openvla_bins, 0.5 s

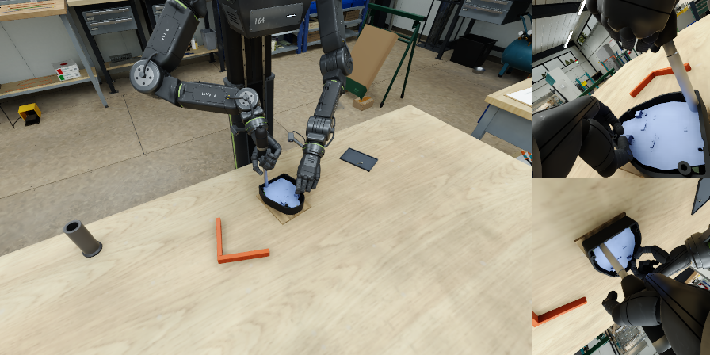R -13 -14 699, -20 86 -48, 83 41 38, 0, tips 38 49 87, 17 31 61, 5 32 59, -9 36 50, -18 32 46. L 93 44 775, -20 87 45, 20 -41 89, 0, tips 15 -31 90, 15 -48 92, 6 -37 62, -8 -34 55, -18 -33 50. Base. Camera 617, -1 -72 -70

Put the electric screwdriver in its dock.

128 128 128 128 128 128 0 128 128 127 128 128 128 128 128 128 128 128 128 128 128 128 128 128 128 128 128 128 3 128 128 128 128 128 128 128 128 128 128 128 128 128 128 128 128 128 128
